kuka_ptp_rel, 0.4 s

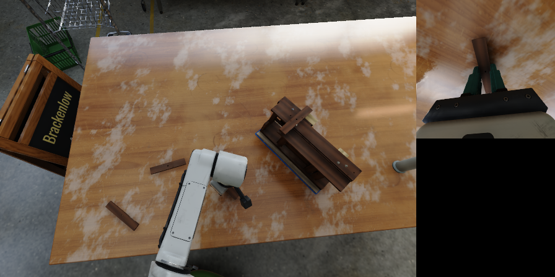R joints -110 38 106 95 -36 -84 -61, 614 199 22, 0 0 -100, -91 42 -1, 23. Torso joints 571. Base. Head 20 68. Camera 496 215 707, 35 13 -93, 34 -94 0

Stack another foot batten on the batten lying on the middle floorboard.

PTP_REL {A1 5.43, A2 2.38, A3 -3.99, A4 4.84, A5 -2.81, A6 -5.53, A7 2.26}
GRIP(0.1)
